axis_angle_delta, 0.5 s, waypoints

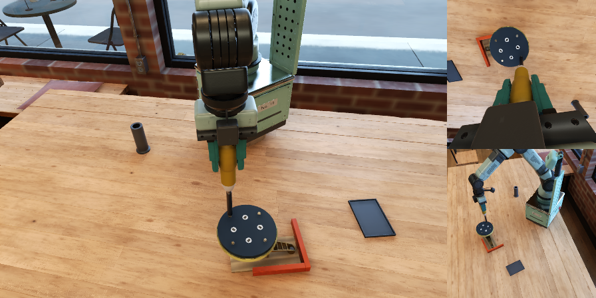R 294 362 295, 0 0 -100, 87 -49 0, 35. Camera 496 680 667, -39 -63 -67, -83 55 -4

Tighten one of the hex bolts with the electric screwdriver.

position: 0.1 0.0 -0.4; rotation: -0.40 -0.44 -0.80 0.7; gripper: 0.0
